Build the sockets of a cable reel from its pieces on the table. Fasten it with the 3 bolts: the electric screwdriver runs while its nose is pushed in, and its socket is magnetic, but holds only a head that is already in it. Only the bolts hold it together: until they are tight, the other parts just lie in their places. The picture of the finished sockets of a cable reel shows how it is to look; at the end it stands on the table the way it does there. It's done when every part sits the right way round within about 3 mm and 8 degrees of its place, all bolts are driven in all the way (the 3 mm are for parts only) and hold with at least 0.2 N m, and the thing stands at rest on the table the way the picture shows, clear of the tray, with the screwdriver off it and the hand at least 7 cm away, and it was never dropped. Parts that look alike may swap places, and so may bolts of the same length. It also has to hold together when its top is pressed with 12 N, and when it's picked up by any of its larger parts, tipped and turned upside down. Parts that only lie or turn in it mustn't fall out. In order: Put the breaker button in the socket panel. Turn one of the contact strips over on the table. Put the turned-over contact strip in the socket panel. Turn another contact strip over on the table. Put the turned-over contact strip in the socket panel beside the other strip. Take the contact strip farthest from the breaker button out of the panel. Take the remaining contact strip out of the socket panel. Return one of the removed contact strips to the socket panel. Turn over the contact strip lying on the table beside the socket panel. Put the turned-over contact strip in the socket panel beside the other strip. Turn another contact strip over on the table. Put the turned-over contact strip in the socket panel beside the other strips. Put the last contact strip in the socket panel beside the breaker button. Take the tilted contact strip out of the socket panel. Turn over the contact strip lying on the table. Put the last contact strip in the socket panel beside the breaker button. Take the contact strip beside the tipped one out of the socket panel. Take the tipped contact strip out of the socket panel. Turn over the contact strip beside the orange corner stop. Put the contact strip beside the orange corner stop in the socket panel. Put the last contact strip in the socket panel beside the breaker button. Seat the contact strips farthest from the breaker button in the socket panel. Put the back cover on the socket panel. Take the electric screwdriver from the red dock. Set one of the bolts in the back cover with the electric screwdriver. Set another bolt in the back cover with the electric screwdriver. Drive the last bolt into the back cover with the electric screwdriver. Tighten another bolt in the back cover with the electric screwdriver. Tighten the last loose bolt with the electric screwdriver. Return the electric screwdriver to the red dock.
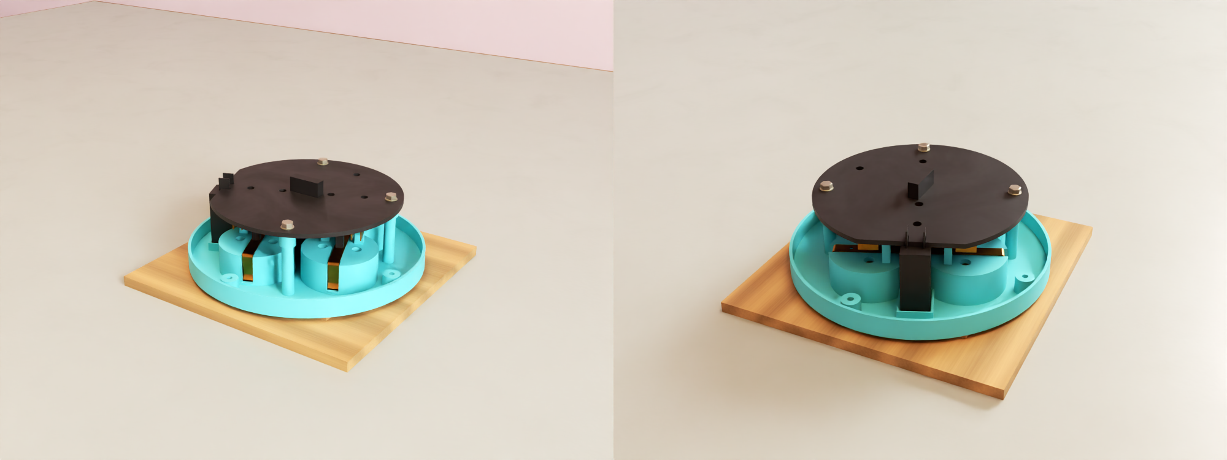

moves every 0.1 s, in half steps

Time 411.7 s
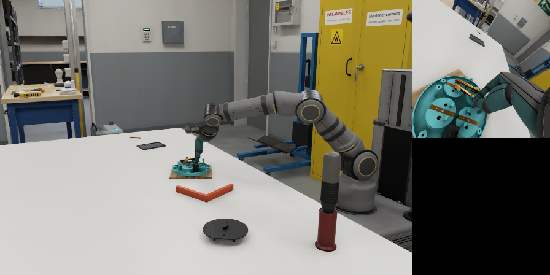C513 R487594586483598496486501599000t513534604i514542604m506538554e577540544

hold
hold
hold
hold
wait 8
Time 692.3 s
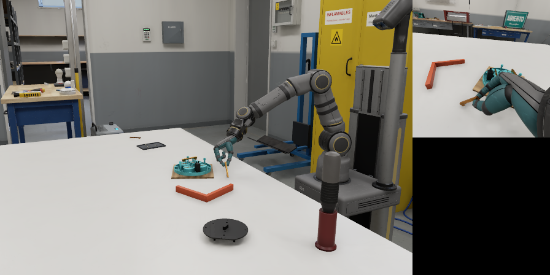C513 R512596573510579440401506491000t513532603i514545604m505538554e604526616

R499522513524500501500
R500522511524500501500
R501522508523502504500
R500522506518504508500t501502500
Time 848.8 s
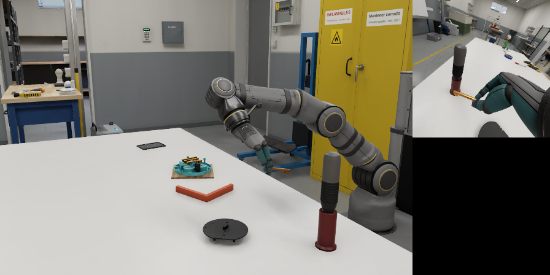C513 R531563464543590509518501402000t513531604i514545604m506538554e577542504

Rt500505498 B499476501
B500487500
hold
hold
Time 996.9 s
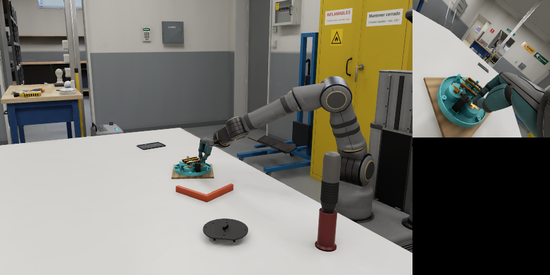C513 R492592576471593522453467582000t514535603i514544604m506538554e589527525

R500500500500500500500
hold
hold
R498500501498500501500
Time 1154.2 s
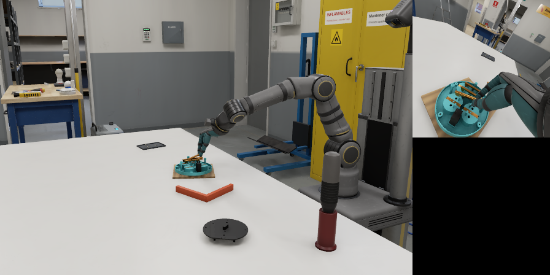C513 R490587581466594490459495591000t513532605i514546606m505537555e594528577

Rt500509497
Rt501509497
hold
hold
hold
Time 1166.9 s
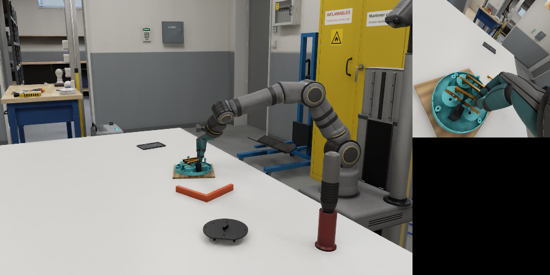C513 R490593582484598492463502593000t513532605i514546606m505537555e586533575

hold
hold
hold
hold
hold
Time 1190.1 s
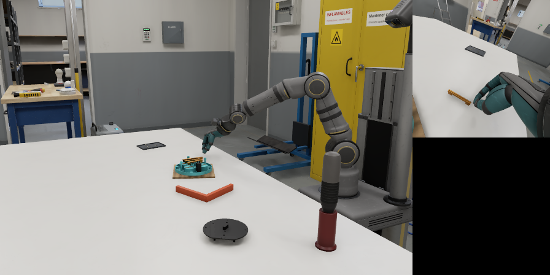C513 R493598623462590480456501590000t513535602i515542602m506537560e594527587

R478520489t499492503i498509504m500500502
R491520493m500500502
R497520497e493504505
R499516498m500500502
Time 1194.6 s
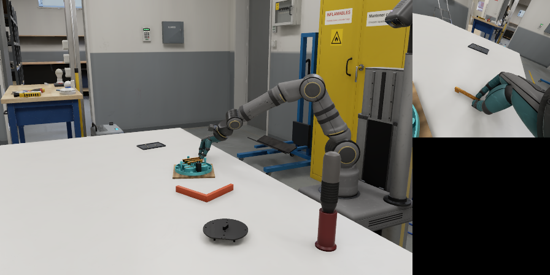C513 R491603622461590480456501590000t513532604i514548604m506537562e591529586

Rm500500497
Rm500500497
hold
R500500500m500500497
hold
Rm500500497
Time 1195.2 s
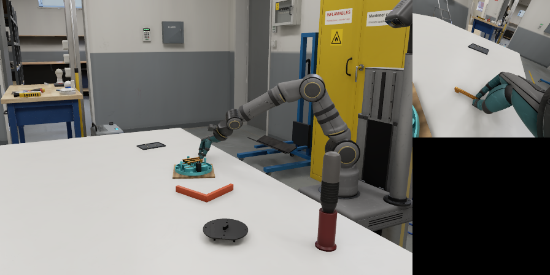C513 R490603622461590480456501590000t513533604i514547604m506537556e591529586

R500500500
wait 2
R500500500t500504499
hold
Ri501496499
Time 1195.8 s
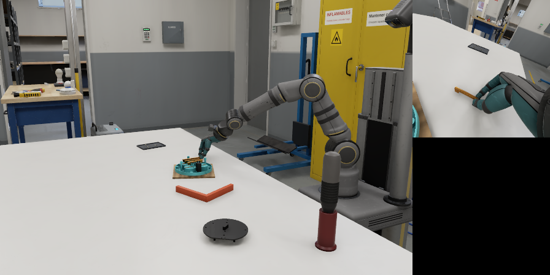C513 R491603622461590480456501590000t513533604i514548604m506537554e591529586

hold
hold
hold
hold
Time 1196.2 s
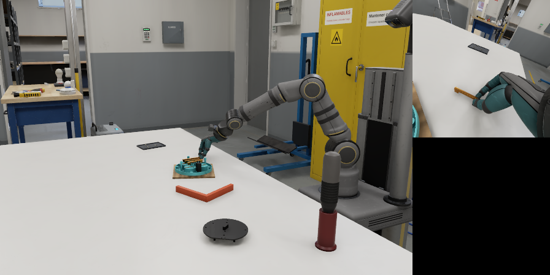C513 R491603622461590480456501590000t513533604i514547605m506537554e591529586

R500490500
R500474500
R498450501
R496430500
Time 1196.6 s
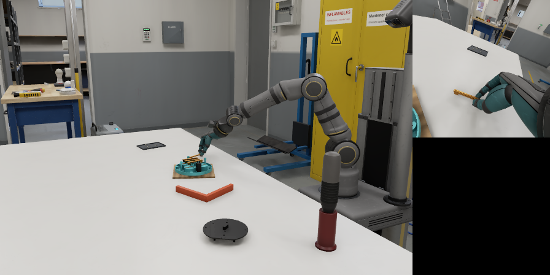C513 R490598622461590480456501590000t513533604i514547605m506537554e592528587

R495416498
R497412499
R498424496
R499444498
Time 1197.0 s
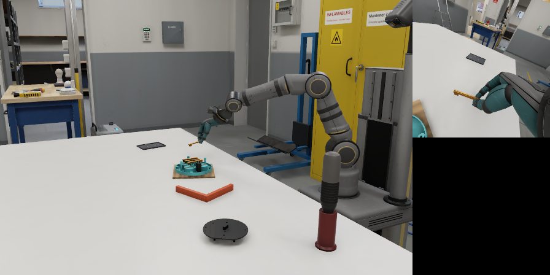C513 R490584621461590480456501590000t513533604i514547605m506537554e596527587

R499466498t501504499
hold
hold
hold
hold
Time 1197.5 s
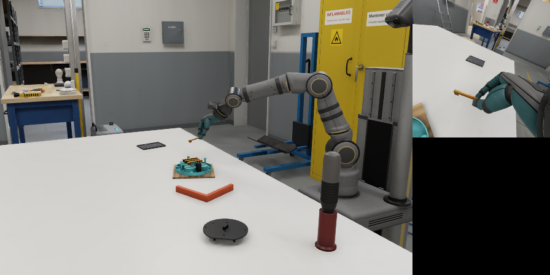C513 R490581621461590480456501590000t513533604i514547605m506537554e597526587

Ri500495499
hold
Rt501505498
Ri501495498
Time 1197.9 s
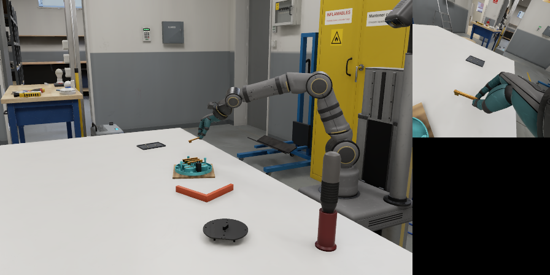C513 R490581621461590480456501590000t513533604i513547605m506537554e597526587

hold
hold
hold
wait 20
Ri501495498
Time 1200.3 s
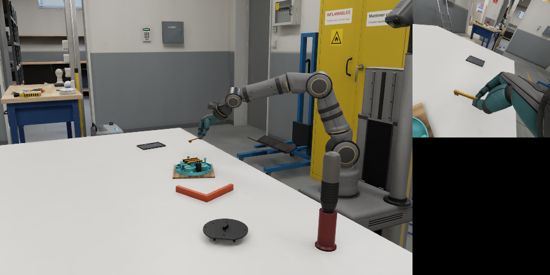C513 R490581621461590480456501590000t513533604i514547605m506537554e597526587

hold
hold
Rt500505499
hold
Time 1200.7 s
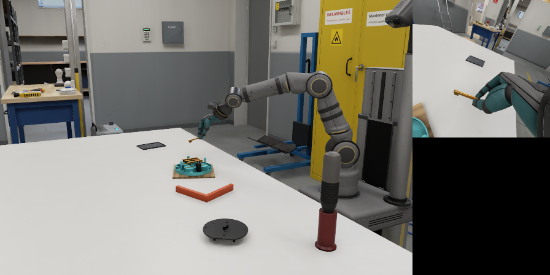C513 R490581621461590480456501590000t513533604i514547604m506537554e597526587

hold
hold
Rt501506498
hold
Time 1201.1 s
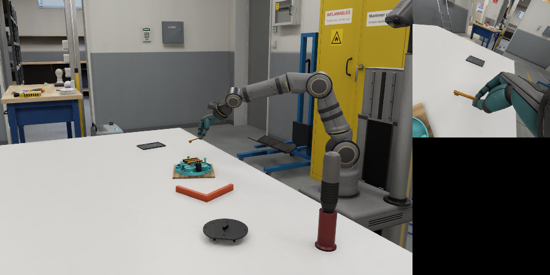C513 R490581621461590480456501590000t513533604i514547604m506537554e597526587

hold
hold
hold
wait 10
Rt502505499
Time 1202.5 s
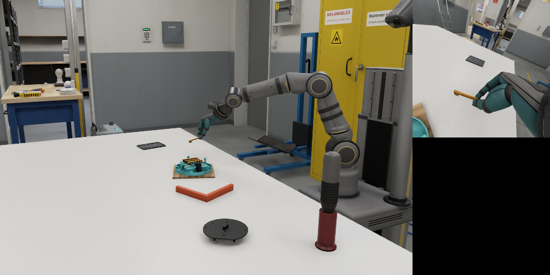C513 R490581621461590480456501590000t513533604i514547604m506537554e597526587

hold
hold
Rt501506498i500495499
hold
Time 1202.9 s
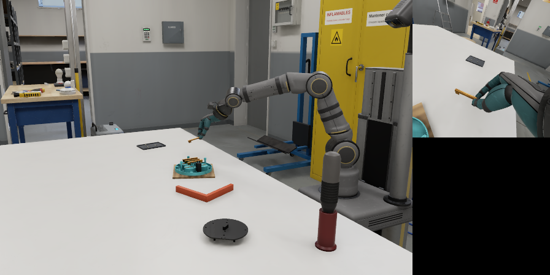C513 R490581621461590480456501590000t514533604i513547605m506537554e597526587

hold
Rt500505498i501494498
hold
hold
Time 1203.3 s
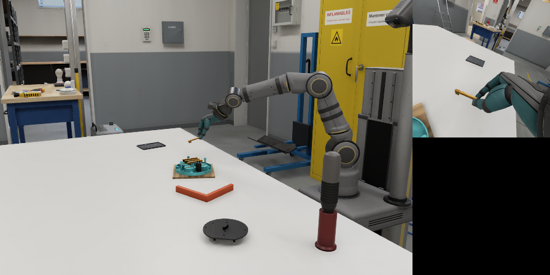C513 R490581621461590480456501590000t514533604i514547605m506537554e597526587

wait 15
Ri501494498
Rt500505499
hold
hold
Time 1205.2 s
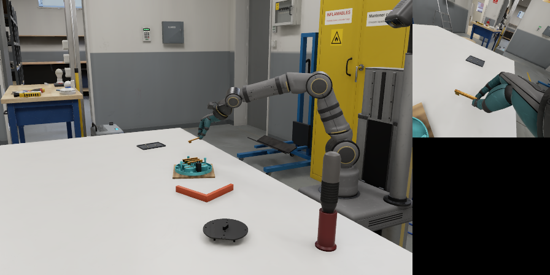C513 R490581621461590480456501590000t513533604i514547605m506537554e597526587

Rt500506498
hold
hold
hold
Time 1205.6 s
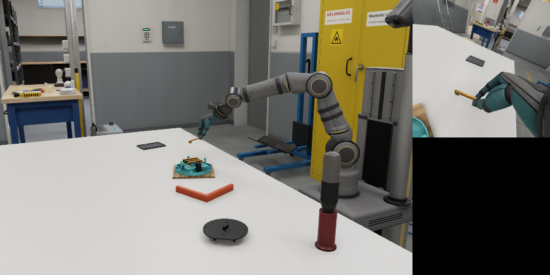C513 R490581621461590480456501590000t513533604i514547605m506537554e597526587

hold
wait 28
Rt500506498
hold
hold
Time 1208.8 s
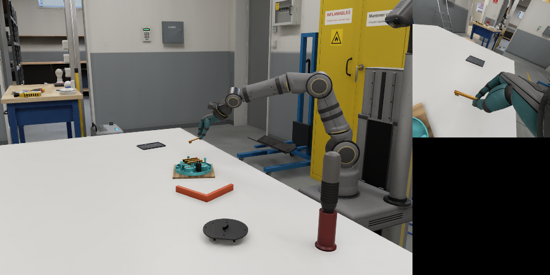C513 R490581621461590480456501590000t513533604i514547605m506537554e597526587

hold
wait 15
Rt501506498
hold
hold
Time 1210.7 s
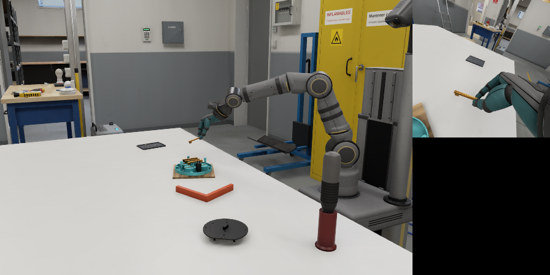C513 R490581621461590480456501590000t513533604i514547605m506537554e597526587

hold
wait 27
R499500492
R500500478
R502500456
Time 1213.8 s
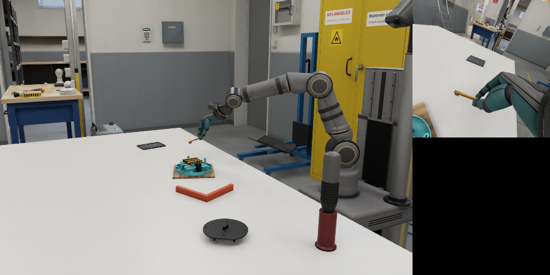C513 R490581619461590480456501590000t513533604i514547605m506537554e597526587

R503500434
R503500417500502500500
R504502403502502499500
R505500394
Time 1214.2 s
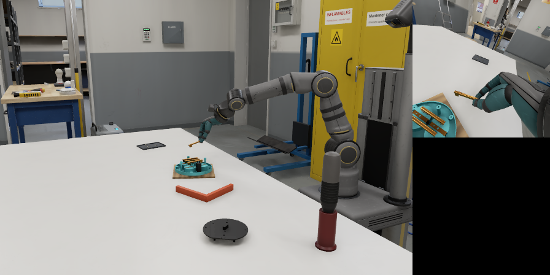C513 R491581606461590481457500590000t513533604i514547605m506537554e599525584

R504500388
R503500386501502497500
R501500385
R501506396
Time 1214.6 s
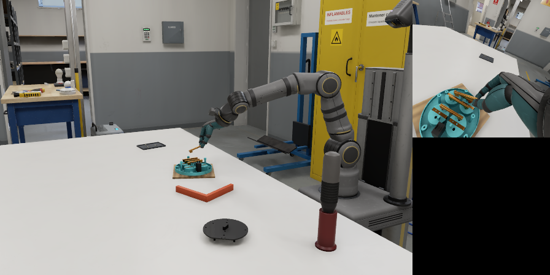C513 R492581587462591482458500591000t513533604i514547605m506537554e600525580

R502518415502500499500
R502526441
R502528467
R501524487
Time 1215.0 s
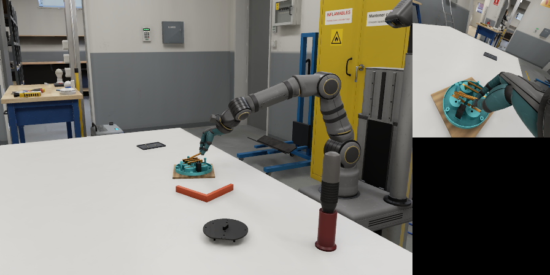C513 R492585577462591483458499591000t513533604i514547605m506537554e598526577

R501514497499500498500
hold
hold
hold
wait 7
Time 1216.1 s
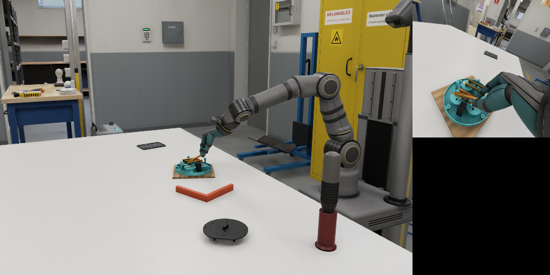C513 R492587577463591483458500591000t513533604i514547605m506537554e598526577

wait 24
Rt502506498
hold
R500510500500504504500t501506498
R501520502498508512500
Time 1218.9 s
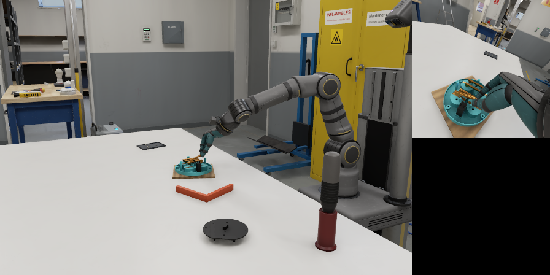C513 R492587577462591483458500591000t514533604i514547605m506537554e598526577

R503526501498512512500
R501526502499510509500
R501522502501508502500
R500516500502504495500
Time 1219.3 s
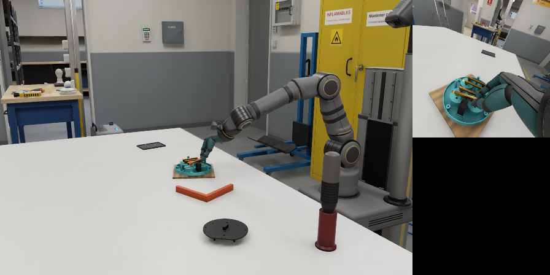C513 R492591577456589485464498593000t514533604i514547605m506537554e598526576

R500510500503502492500
hold
hold
hold
